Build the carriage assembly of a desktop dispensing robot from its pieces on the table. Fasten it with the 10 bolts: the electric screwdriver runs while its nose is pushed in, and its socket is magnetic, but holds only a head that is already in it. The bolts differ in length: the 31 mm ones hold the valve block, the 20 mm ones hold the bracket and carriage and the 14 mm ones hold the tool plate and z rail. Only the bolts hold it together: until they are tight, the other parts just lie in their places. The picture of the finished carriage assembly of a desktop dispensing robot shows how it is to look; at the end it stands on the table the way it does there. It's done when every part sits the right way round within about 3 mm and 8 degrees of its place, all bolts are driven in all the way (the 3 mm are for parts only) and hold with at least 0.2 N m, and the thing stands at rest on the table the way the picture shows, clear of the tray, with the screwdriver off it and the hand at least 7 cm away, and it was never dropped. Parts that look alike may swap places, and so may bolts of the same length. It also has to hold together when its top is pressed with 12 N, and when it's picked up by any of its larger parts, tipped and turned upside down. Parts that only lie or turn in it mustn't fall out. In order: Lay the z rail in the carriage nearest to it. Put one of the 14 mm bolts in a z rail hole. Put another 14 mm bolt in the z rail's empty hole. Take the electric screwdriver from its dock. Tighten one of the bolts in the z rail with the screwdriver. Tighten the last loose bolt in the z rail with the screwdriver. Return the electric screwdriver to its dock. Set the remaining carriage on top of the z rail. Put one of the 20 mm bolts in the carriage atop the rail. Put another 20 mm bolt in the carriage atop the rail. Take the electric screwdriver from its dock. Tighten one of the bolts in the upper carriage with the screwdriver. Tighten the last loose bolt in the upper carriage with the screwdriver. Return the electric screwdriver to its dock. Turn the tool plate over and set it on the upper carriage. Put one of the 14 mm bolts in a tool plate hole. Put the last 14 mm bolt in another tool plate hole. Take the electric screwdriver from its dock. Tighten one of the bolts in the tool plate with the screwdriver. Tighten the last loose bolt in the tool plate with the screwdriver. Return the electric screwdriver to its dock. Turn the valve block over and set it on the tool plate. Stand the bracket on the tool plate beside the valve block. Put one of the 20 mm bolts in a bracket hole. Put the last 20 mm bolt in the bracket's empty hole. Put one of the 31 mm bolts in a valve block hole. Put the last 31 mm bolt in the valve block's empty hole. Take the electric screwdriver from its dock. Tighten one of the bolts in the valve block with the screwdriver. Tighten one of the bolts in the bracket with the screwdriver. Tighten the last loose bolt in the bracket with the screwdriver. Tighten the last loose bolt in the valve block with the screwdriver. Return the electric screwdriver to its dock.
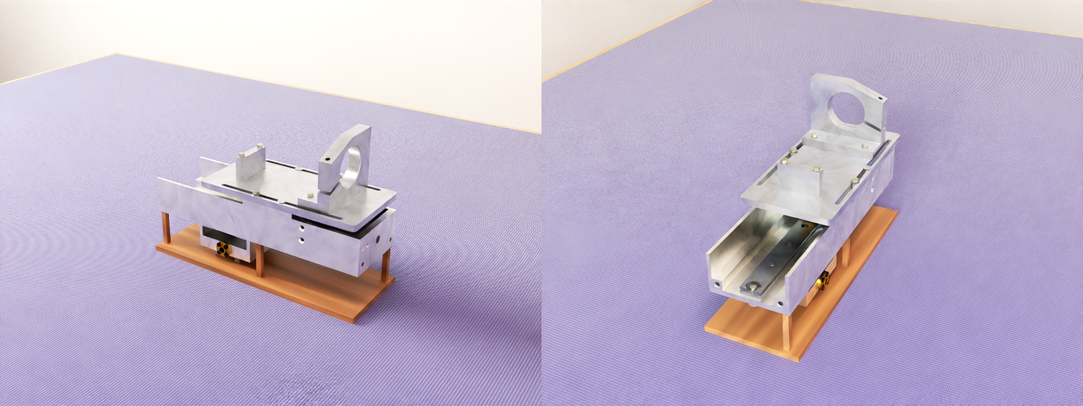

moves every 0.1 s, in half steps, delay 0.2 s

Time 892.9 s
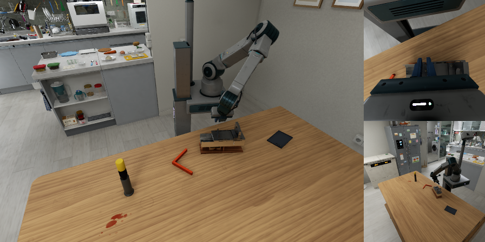C536 R550659469494586550600503507011e598547489

R499516511
R501508502
hold
hold
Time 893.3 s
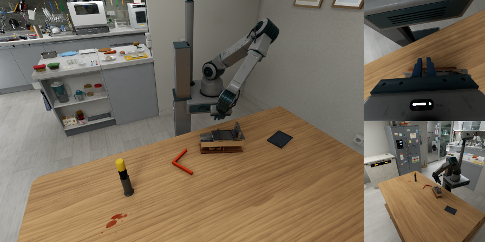C536 R549661477494586551600503507011e598547490

hold
hold
B505500500
B514500500
B522500500
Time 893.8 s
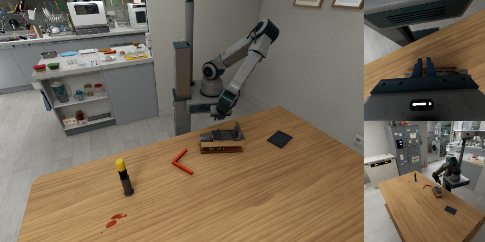C536 R550662477494586551600503507011e598547490

B521500501
hold
hold
hold
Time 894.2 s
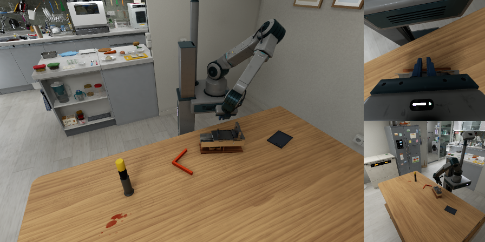C536 R558662478494586551600503507011e605547490

hold
hold
R498500501
hold
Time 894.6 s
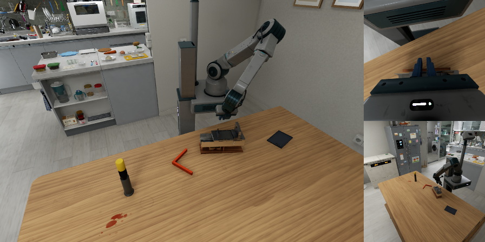C536 R557662478494586551600503507011e606547491

hold
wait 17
R500498500
R502488499
R504478501501502502500
